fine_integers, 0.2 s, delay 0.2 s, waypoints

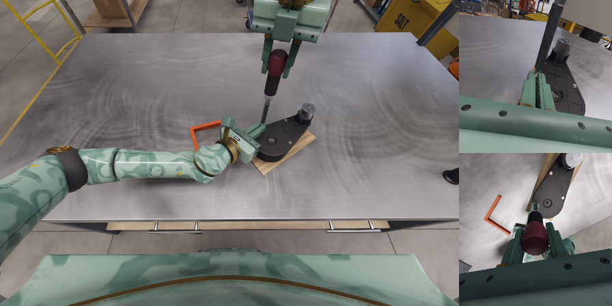R 506 -98 1045, 0 0 -100, -34 -94 0, 34. L 500 -91 853, 69 -70 -19, -71 -70 1, 4. Base. Head 0 60. Camera 165 0 1281, 50 0 -87, 0 -100 0
50617,-9767,104452,30936,-5405,18,3427,49989,-9104,85264,19483,-7987,15908,356,0,0,0,-3,10462

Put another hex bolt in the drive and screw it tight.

50643,-9764,104141,30913,-5390,-72,2469,49929,-9201,85223,19482,-7989,15912,592,-4,44,-1,-31,10436
